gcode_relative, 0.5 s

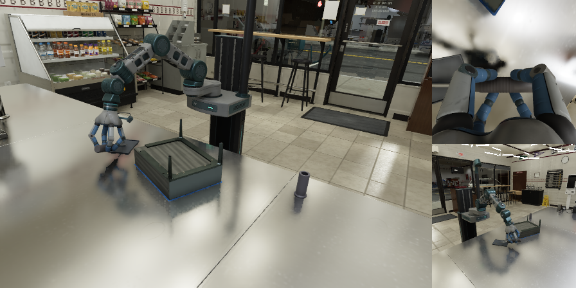R 775 -24 821, 32 11 -94, 87 -42 25, 43, tips 0 -32 155, 31 0 156, 0 31 156, -30 0 155. Base. Camera 1423 970 1358, -76 -50 -41, -57 82 5

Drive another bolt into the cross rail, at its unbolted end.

G91 G1 X-16.0 Y15.0 Z0.5 A0.1 B-0.1 C6.9 S28.9
M100 (thumb) 0.0 0.0 0.9
